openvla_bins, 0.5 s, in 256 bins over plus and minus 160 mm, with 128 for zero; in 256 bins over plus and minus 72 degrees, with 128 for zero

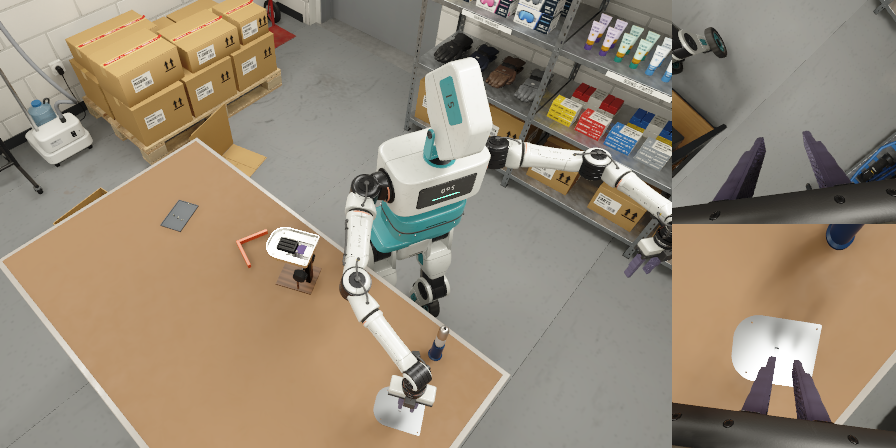R 219 564 1528, 0 60 80, 96 22 -17, 26. L 996 155 1625, 0 62 79, 98 -16 13, 58. Base. Camera 1615, 0 -61 -79

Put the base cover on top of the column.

128 131 132 128 128 128 35 128 128 128 128 128 128 115 128 128 128
